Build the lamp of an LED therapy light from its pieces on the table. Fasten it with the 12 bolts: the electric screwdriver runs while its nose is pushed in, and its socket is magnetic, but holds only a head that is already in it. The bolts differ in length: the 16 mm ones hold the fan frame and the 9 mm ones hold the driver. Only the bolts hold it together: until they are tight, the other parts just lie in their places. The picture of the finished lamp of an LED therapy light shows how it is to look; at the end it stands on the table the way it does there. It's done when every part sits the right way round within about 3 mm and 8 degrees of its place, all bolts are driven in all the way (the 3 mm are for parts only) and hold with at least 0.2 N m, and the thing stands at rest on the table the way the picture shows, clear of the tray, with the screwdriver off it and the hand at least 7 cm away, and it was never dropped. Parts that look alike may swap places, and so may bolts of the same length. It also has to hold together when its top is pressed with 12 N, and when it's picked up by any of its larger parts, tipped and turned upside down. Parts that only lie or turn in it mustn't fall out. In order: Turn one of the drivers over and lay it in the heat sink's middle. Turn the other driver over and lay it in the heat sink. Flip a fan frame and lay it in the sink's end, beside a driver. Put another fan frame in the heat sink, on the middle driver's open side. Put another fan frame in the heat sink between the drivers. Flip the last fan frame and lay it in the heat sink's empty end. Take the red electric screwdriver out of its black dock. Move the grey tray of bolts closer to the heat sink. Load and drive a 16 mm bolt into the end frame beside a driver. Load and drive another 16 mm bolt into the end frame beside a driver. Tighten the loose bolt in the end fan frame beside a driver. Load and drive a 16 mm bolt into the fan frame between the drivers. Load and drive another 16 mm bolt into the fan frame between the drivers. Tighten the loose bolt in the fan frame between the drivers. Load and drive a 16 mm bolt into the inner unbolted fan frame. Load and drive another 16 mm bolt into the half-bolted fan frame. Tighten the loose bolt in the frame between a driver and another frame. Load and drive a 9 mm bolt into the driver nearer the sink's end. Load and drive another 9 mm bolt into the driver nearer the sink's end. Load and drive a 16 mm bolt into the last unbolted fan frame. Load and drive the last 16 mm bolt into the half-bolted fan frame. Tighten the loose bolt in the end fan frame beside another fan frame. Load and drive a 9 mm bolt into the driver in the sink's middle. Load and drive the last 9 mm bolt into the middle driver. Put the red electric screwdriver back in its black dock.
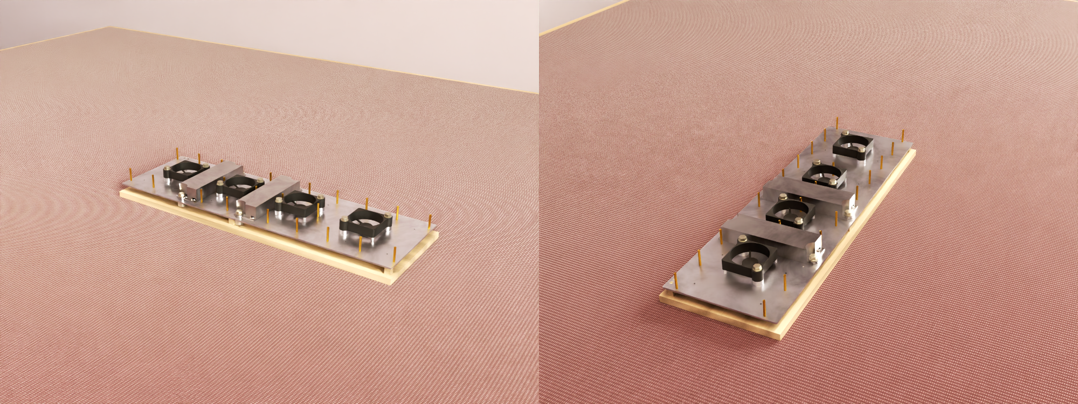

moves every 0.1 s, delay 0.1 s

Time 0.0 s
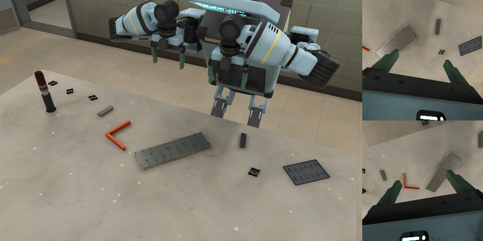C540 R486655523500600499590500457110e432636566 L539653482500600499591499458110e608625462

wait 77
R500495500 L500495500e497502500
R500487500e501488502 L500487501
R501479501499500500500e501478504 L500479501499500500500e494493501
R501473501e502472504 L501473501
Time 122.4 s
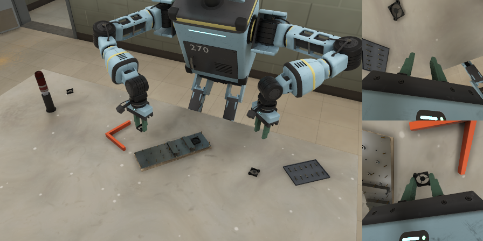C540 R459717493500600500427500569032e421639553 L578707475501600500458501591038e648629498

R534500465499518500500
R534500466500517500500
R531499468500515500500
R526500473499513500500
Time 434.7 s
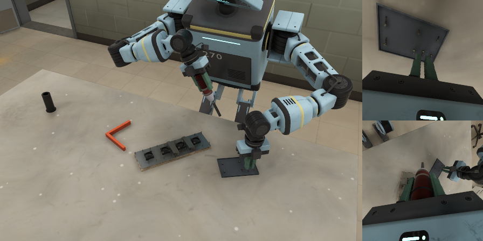C540 R524672503545586478570450449036e435653547 L564725447501600499598500518010e635654472

L500505499
L500505499
L500505499501500500500
L500505499
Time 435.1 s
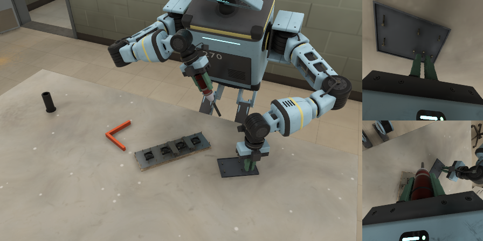C540 R524672503545586478570450449036e435653547 L564727446501600499598499517010e634655472

L499505500
L500505500
L500505500
L501505500
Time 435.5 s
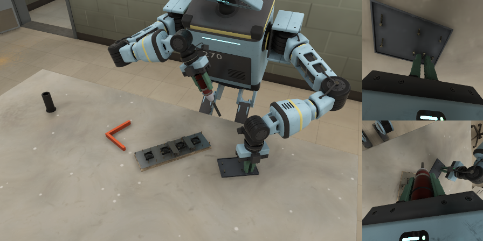C540 R524672503545586478570450449036e435653547 L564729446501600500598499517010e633656472

L500503500
L500500500
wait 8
L500500500500500500490
hold
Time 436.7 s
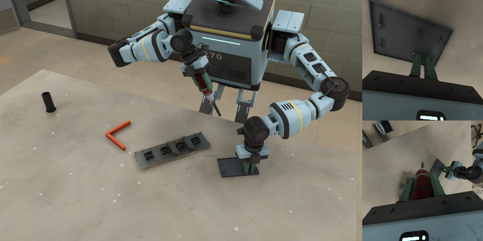C540 R524672503545586478570450449036e435653547 L564730446501600500598499517010e633656472

hold
hold
hold
hold
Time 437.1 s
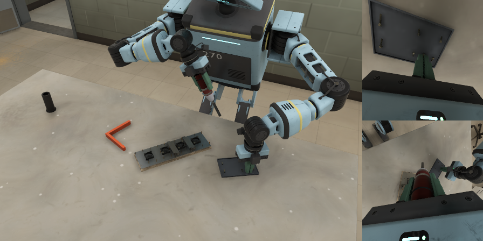C540 R524672503545586478570450449036e435653547 L564730446501600500598499517002e633656472

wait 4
L501499500
L500492499
L499484499
L499475502500499501500
L498470506501497502500
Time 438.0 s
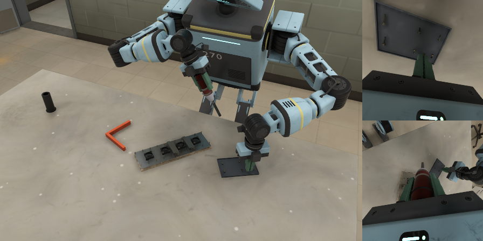C540 R524672503545586478570450449036e435653547 L564723446500600500598500518002e635654472

L494477519505489509500
L489489533510481516500
L487495541513477519500
L487494543515476518500
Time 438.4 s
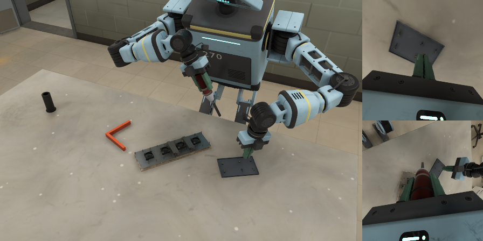C540 R524672503545586478570450449036e435653547 L560717459480598509590515542002e644654476

L486493543517477518500
L485494543519478518500
L486495543521478517500e523505516
L487494542522479516500
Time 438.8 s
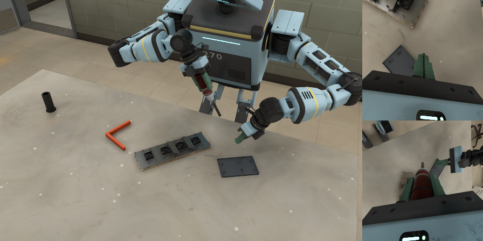C540 R524672503545586478570450449036e435653547 L554714477451584522565518573002e655657483

L487494541523481515500
L487493538522484513500
L485490531517489510500
L483488522511493506500
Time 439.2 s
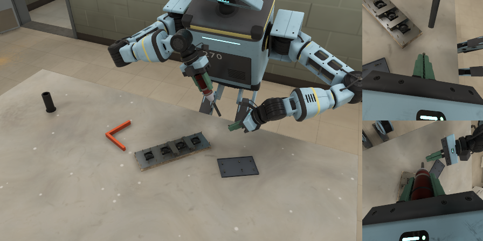C540 R524672503545586478570450449036e435653547 L548710493431565531544504590002e661660488

L486490513506497503500
L491494506502499501500
L495496503
L497497503
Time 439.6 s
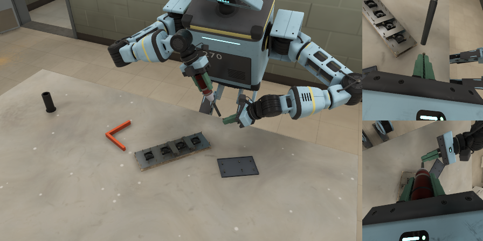C540 R524672503545586478570450449036e435653547 L543707497428562532541500591002e659661487

L498498502
hold
hold
hold
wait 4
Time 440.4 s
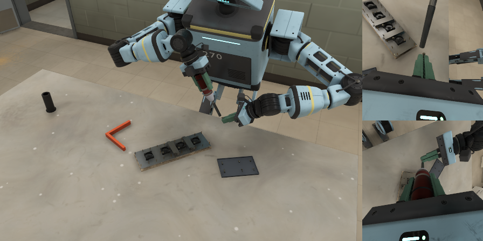C540 R524672503545586478570450449036e435653547 L543707497428562532541500591002e658661486

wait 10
L499499500
L499498498
L498498496
L497497496
L496496497
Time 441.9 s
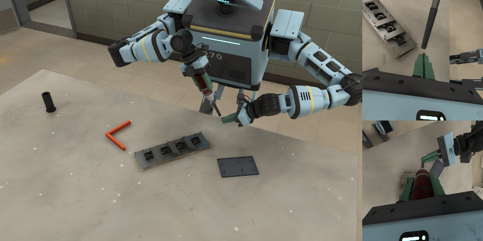C540 R524672503545586478570450449036e435653547 L542706496428562532541500591002e657661486

L497495499
L497494500
L497494501
L497495501
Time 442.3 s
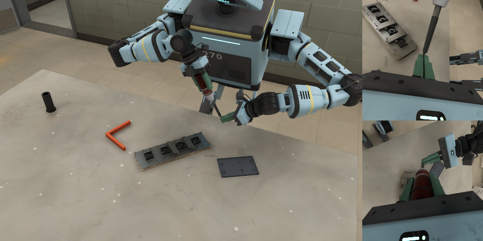C540 R524672503545586478570450449036e435653547 L540704496428562532541500591002e656660485

L498496501
L498495502
L497494502
L496494502
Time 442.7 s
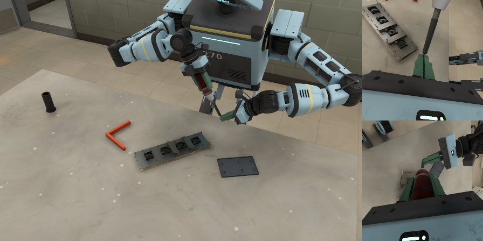C540 R524671503545586479570450449036e434653547 L540703496429563532541500591002e656660484

L496494502
hold
L497495501
hold
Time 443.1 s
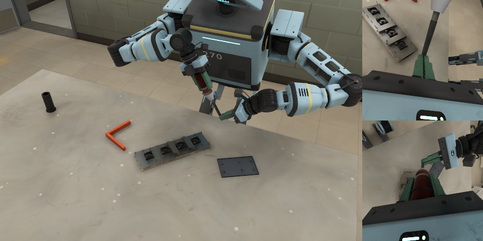C540 R524671503545586478570450449036e434653547 L539702496429563532541500591002e655660484

hold
hold
L499498501
L500500501
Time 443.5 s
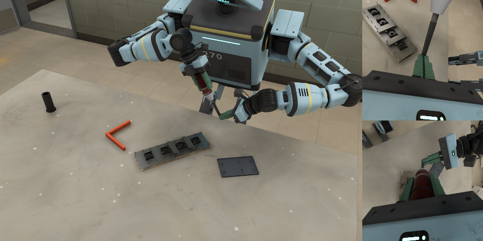C540 R524671503545587478570450449036e434653547 L539702496429563532541500591002e655660484

L501501500
L501502500
L501502500
L501502500
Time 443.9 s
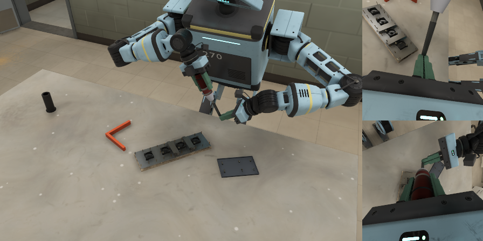C540 R524672503545587478570451449036e434653547 L540703496428562532541500591001e656660485

hold
hold
hold
hold
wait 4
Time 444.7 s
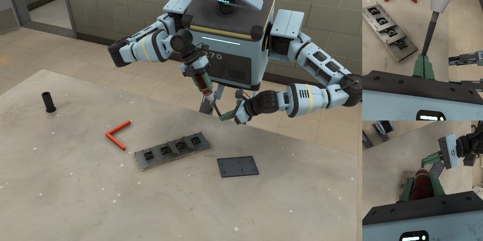C540 R524672503545587478570450449036e435653547 L540703496428562532541500591001e656660485

hold
hold
hold
L500500500
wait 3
L500501500500500500514
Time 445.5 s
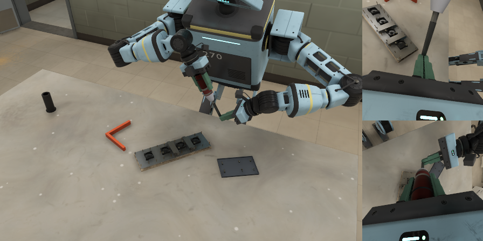C540 R524672503545586478570450449036e435653547 L540703496428562532541500591001e656660485

L500501500500500500510
hold
hold
hold
R496497499500500501500 L503498498
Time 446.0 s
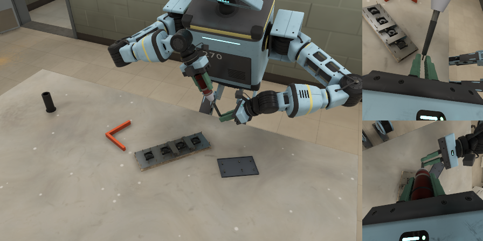C540 R524672503545586478570450449036e435653547 L540703496428562532541500591011e656661485

R491494498501499502500 L506497494
R483497491502498505500 L495500489e494498495
R474504482502497510500 L477506485500500499500
R466509476503496513500 L463510483499500498500
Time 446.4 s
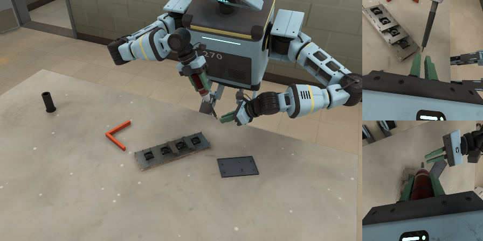C540 R517672499538591482576458450036e434651546 L537704492429562532541500591011e652661482

R462510475504496513500 L459511482
R461510474504496513500 L459511482499500499500
R461510473504495514500 L459511482499499498500
R462508472504495514500 L458511482499499498500
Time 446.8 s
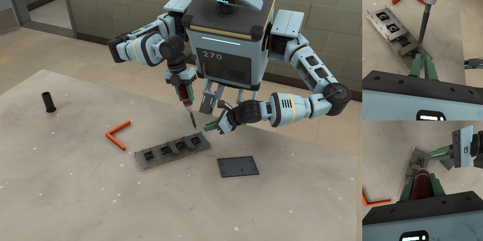C540 R500677488520598490586478453036e436647544 L519708484430564532541500591011e634666475

R463507473505495513500 L459513482
R467506477504496512500 L460512481499500499500e457505494
R473505481503497510500 L462511481499499498500
R481505487502498507500 L467509482
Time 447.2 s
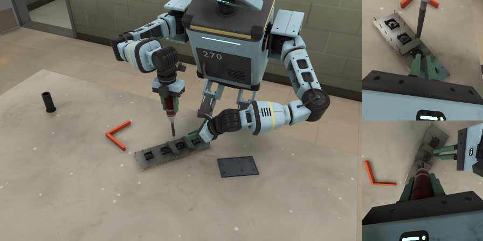C540 R486680478503600498591496458036e440642540 L501713476432566531541499591011e614669472

R490507493501498504500 L472509485499500499500
R496505497 L478507488
L484504492
L492502496499499500500
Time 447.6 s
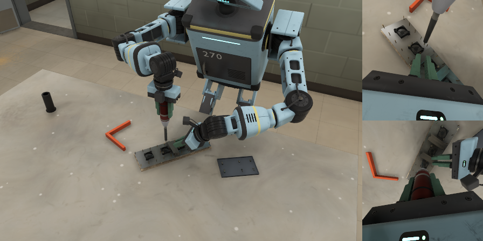C540 R483682476499600499591500459036e441643539 L491717471433567531541499591011e603670473

hold
L500500500
hold
hold
hold
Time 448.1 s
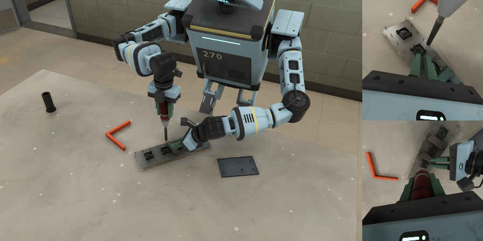C540 R483682476499600499591500459036e441643539 L490717470432567530540500591011e602670473

hold
hold
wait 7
R501500500 L500501500500500500489
R502502499 L500506500500500499500
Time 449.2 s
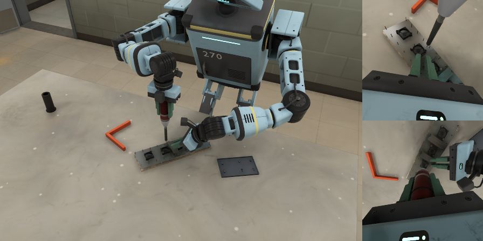C540 R483682476499600499591500459036e441643539 L490717470432567530540500591011e602670473

R502504499501500500500 L499510500
R501504500 L499510499
R501503500 L500508499
R500502501
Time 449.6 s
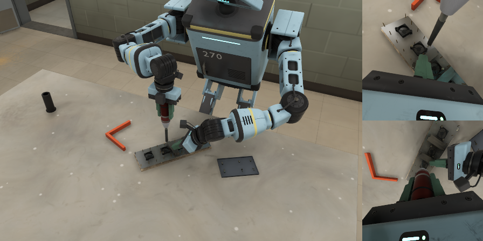C540 R484684476499600500591500459036e441644539 L490721470433568530540500591000e601672474

R500501501
hold
R500500500 L500500500
hold
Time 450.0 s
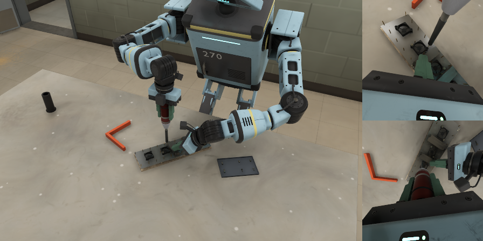C540 R484685476500600500591500459036e441644539 L490721470433568530540500591000e601672474

hold
hold
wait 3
L500502500
L500503500
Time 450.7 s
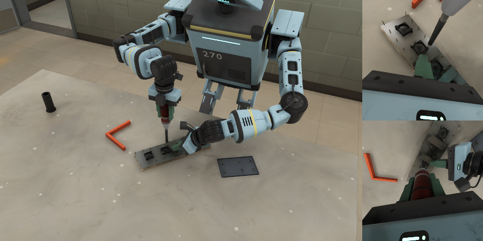C540 R484685476499600500591500459036e441644539 L490721470433568530540500591000e601673474

L500504500
L500505500
hold
hold
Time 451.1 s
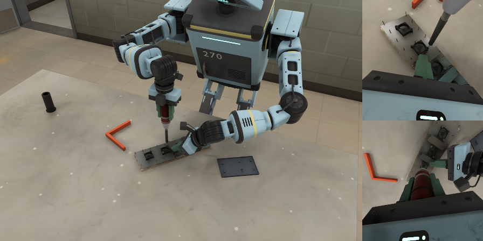C540 R484685476499600500591500459036e441644539 L490722470432567530540500591000e601673474

hold
hold
hold
hold
Le500506502
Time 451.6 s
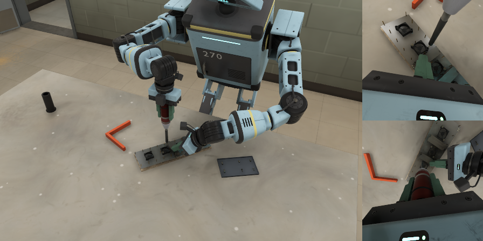C540 R484685476499600500591500459036e441644539 L490722470432567530540500591000e601673474

hold
L501505501
hold
L501504500
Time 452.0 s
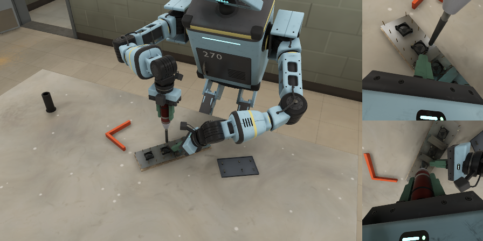C540 R484685476499600500591500459036e441644539 L490722470432567530540500591000e601674475

hold
hold
hold
hold
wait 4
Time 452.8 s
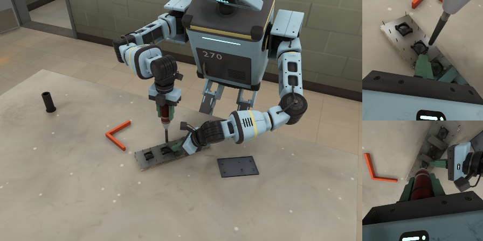C540 R484685476499600500591500459036e441644539 L490722470432567530540500591000e601674475

R501499499
R501499498
R500501499
R499504499
R499505500
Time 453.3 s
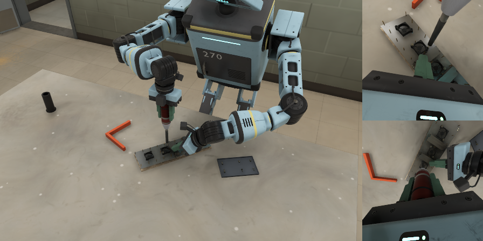C540 R484686476499600500591500459036e442645539 L490722470432567530540500591000e601674475

R500505500
R500504500
R500504500
R500504500
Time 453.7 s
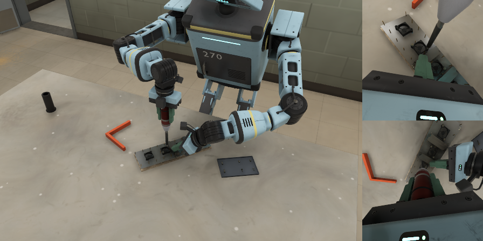C540 R484689476499600500591500459036e441646539 L490722470432567530540500591000e601674475

R500504500
hold
hold
R500499499
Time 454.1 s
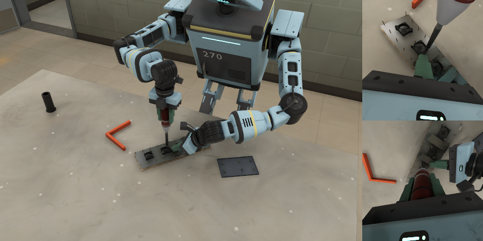C540 R484689476499600500591500459036e441646539 L490722470432567530540500591000e601674475

hold
hold
hold
hold
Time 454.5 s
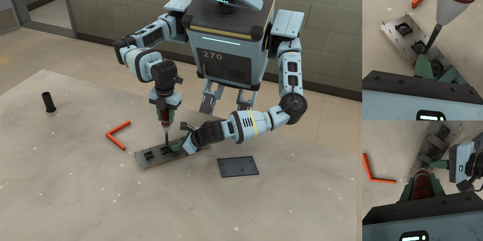C540 R484689476499600500591500459036e442646539 L490722470432567530540500591000e601674475

hold
L501505500
hold
L501504500
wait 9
R499500500
hold
R498500500
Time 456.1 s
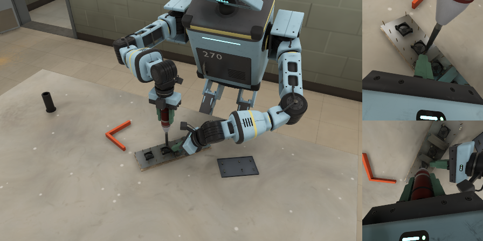C540 R483689476500600500591500459036e441646539 L490722470432567530540500591000e601674475

hold
R499500499
R500501499
R501501500
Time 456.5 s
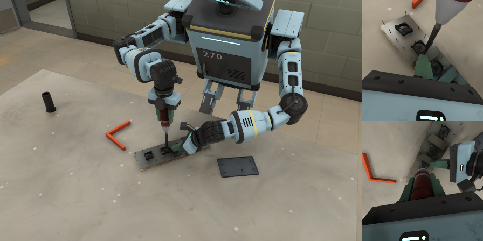C540 R483689475500600500591500459036e441646539 L490722470432567530540500591000e601674475

R501501501
hold
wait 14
R500502500
R500503500
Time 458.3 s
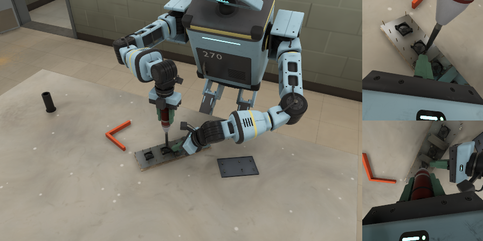C540 R484689476499600499591500459036e441646539 L490722470432567530540500591000e601674475

R500503500
R500503500
R500504500 L500504500
hold
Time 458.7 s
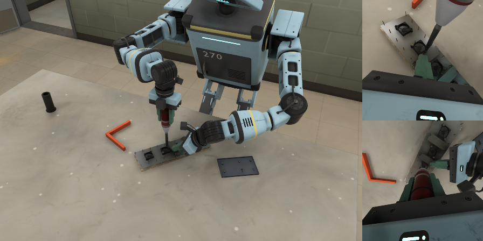C540 R484690476499600499591500459036e441647539 L490722470432567530540500591000e601674475

hold
hold
R500503500
R500504500
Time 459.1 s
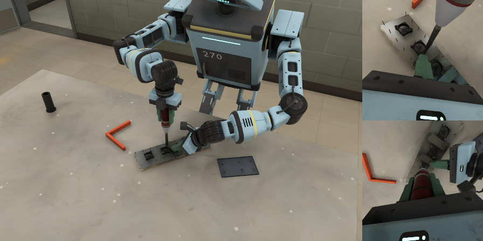C540 R484690476499600499591500459036e441647539 L490722470432567530540500591000e601674475

hold
hold
hold
hold
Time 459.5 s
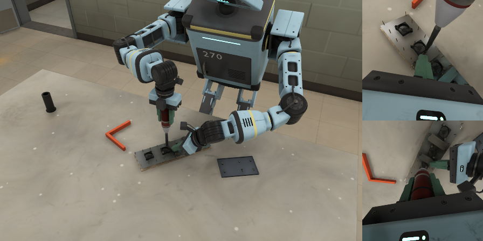C540 R484690476499600499591500459036e441647539 L490722470432567530540500591000e601674475

R500504500
hold
hold
hold
